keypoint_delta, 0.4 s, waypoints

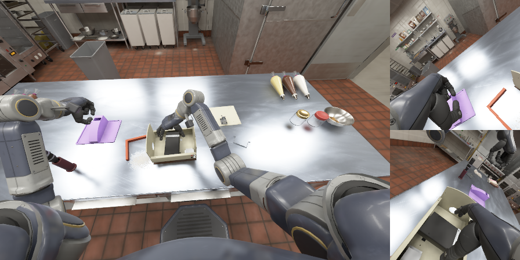R -114 547 365, 0 100 -7, -99 0 -12, 96, tips 15 -9 124, 23 103 125, 6 104 126, -10 40 66, -21 39 60. L -429 410 366, -1 99 14, 7 14 -99, 3, tips 18 -34 106, 18 -60 108, 6 -44 74, -10 -40 66, -21 -39 60. Base. Camera 672, 0 80 59, 100 0 0

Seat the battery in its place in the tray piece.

R497510499501499500500500504t500502501i500499501m500500500r500500499l500500501 L500500500500499504500501496t500500500i500501500m500500499r500499499l500500500 B500500500
